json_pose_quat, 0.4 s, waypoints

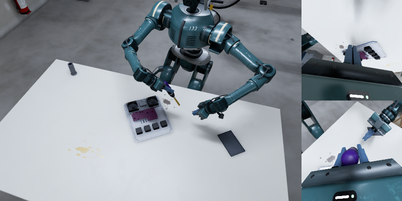R 446 125 234, -49 63 -61, 52 77 38, 32. L 424 295 116, -3 -56 -83, 100 0 -3, 2. Base. Camera 1160 492 1136, -51 -36 -78, -58 82 0
{"right": {"position": [0.446, 0.125, 0.234], "rotation": [0.339, -0.186, -0.876, -0.287], "gripper": 0.032}, "left": {"position": [0.424, 0.295, 0.116], "rotation": [0.194, 0.673, 0.680, -0.216], "gripper": 0.002}, "base": [0.000, 0.000, 0.000]}

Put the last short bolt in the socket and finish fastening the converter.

{"right": {"position": [0.446, 0.149, 0.241], "rotation": [0.355, -0.117, -0.867, -0.330], "gripper": 0.000}, "left": {"position": [0.418, 0.256, 0.117], "rotation": [0.191, 0.607, 0.729, -0.254], "gripper": 0.000}}
